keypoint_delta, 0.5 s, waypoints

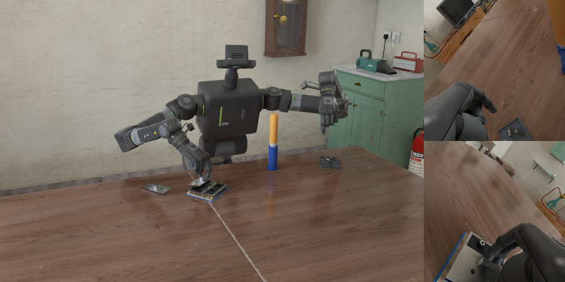R -43 614 1359, 15 99 -8, 82 -17 -55, 5, tips 16 36 125, 24 56 126, 7 57 125, -10 43 56, -22 42 51. L 461 517 1606, 0 100 0, 19 0 98, 30, tips 15 -16 124, 15 -77 126, 6 -44 74, -10 -40 66, -22 -40 60. Base. Camera 671, -1 33 94, 100 2 0

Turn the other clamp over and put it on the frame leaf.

R503500498505500498496502505t504519493i497490496m499493497r500500500l501499501 L500500500499500496501500504t500500500i500500500m500500500r500500500l500500500 B500500500
